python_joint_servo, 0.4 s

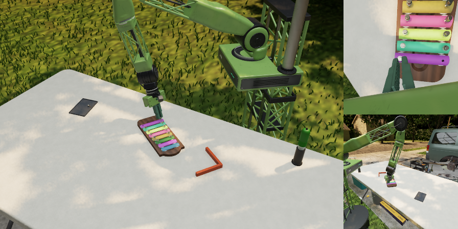R joints -5 61 137 -69 -19 -54, 538 115 28, -20 29 -94, 82 57 0, 8. Torso joints 791. Base. Camera 732 1566 1123, -14 -80 -59, -99 17 1
arm.servo_j([-0.085, 1.061, 2.392, -1.207, -0.335, -0.940])
arm.gripper.move(0.008)
torso.move(0.791)
base.move(0.000, 0.000, 0.000)

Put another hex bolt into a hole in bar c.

arm.servo_j([-0.085, 1.070, 2.388, -1.195, -0.337, -0.953])
arm.gripper.move(0.000)
